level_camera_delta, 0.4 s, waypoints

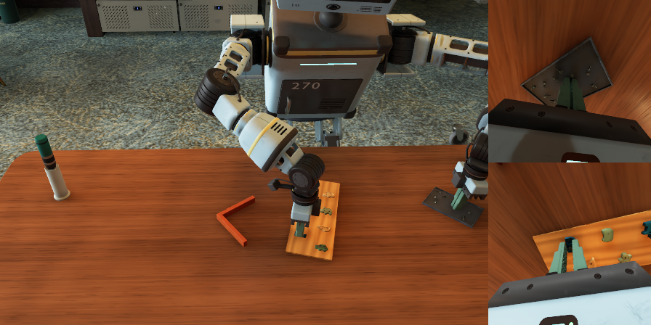R 152 865 780, 0 100 0, 24 0 97, 12. L 628 877 889, -9 100 0, 2 0 -100, 2. Base. Camera 893, 0 63 78, 100 0 0

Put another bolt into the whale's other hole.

R500493500500500500500 L500500500500500500502
